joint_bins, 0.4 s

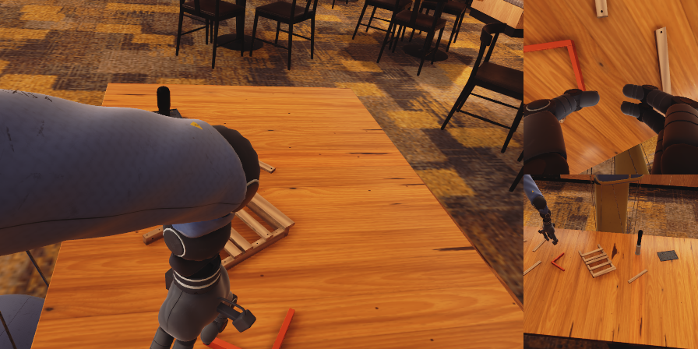R joints 102 93 -132 117 -63 -14 -96, 418 -635 110, 0 1 -100, -89 -46 -1, 33, tips 0 -29 158, 15 27 160, -15 27 160. Torso joints 846. Base. Camera 274 -962 708, 46 67 -58, 86 -50 10

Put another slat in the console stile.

115 152 134 119 136 127 37 56 128 128 128 128 128 128 128 128 128 126 128 128 128
